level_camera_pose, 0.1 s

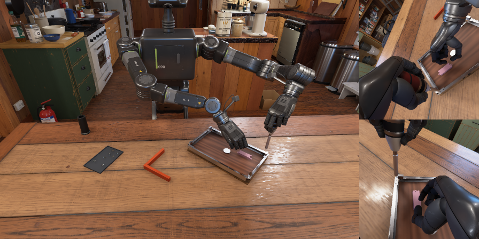R 272 600 723, 39 91 17, 41 -1 -91, 4, tips 18 33 106, 18 61 108, 6 43 74, -10 40 66, -22 39 59. L 378 486 700, 4 100 4, 74 -6 67, 26, tips 14 -25 124, 24 -65 125, 6 -66 125, -10 -44 56, -22 -42 51. Base. Camera 658, 0 54 84, 100 0 0
R568650431539591517541499409004t500500500i500500500m500500500r500500500l500500500 L594621425504600504574494567026t500500500i500500500m500500500r500500500l500500500 B500500500

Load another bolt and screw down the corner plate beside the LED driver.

Ri500500499 L595624425504600504574494567011t503470489i498512496m501512495
